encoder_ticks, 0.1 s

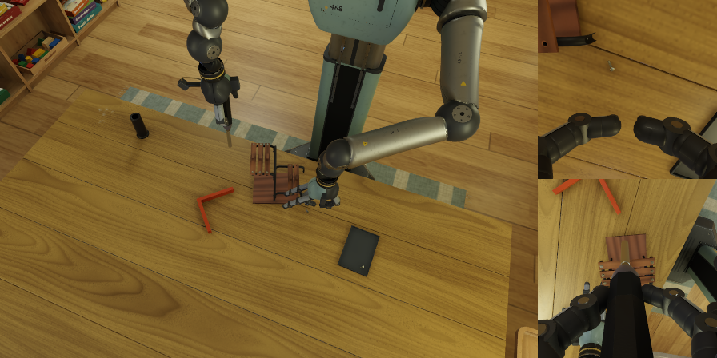R joints 124 44 -120 107 -75 26 -50, 510 -240 377, -5 8 -100, -94 -35 1, 22, tips 0 -22 144, 23 77 145, 0 17 145, -23 78 145. L joints 68 19 -94 82 -72 -20 74, 519 59 82, 5 -5 -100, -25 97 -6, 9, tips 0 14 129, 23 -102 129, 0 -12 130, -23 -103 129. Torso joints 836. Base. Camera 1106 123 1143, -50 -20 -85, -37 93 0
3456,2544,681,3261,1199,2339,1474,22,0,-22,144,23,77,145,0,17,145,-23,78,145,2824,2268,984,2978,1228,1822,2893,9,0,14,129,23,-102,129,0,-12,130,-23,-103,129,836,0,0,2048

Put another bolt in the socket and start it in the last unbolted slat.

3456,2544,681,3261,1199,2340,1474,7,0,-2,137,23,77,145,0,-13,128,-23,78,145,2799,2279,1011,2987,1236,1794,3031,9,0,15,129,23,-102,130,0,-13,130,-23,-103,129,837,0,0,2048
